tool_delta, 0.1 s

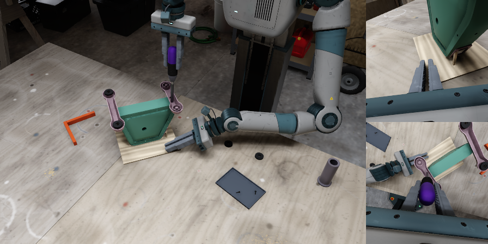R -32 635 927, -3 100 -6, -92 -1 39, 33. L -50 954 840, -88 46 -10, -11 1 99, 8. Base. Camera 976, 0 70 72, 100 0 0

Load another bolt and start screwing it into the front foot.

R502501501500499500490 L469500510500491499501 B500500500
